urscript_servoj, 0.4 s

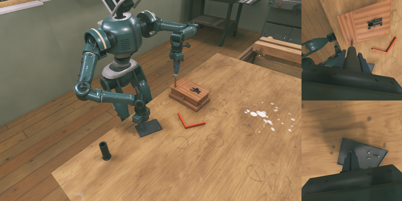R joints 52 49 -75 95 -115 78 -142, 444 -254 26, 0 1 -100, -13 99 0, 2. L joints 82 35 -75 113 -92 102 -43, 401 113 251, 0 0 -100, 87 -49 0, 35. Torso joints 417. Base. Camera 1065 -764 905, -55 53 -65, 72 70 -5
servoj([0.9089, 0.8552, -1.3006, 1.6589, -2.0123, 1.3678, -2.4795]) # right
rq_move(251) # right
servoj([1.4236, 0.6164, -1.3110, 1.9653, -1.6143, 1.7832, -0.7513]) # left
rq_move(173) # left
set_torso([0.417])
set_base([0.000, 0.000, 0.0000])

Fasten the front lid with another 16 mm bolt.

servoj([0.9150, 0.8842, -1.2213, 1.7168, -1.8473, 1.3582, -2.3054]) # right
rq_move(254) # right
servoj([1.5064, 0.6188, -1.3295, 1.9555, -1.5399, 1.7834, -0.7456]) # left
rq_move(254) # left
set_torso([0.411])
set_base([0.000, 0.000, 0.0001])
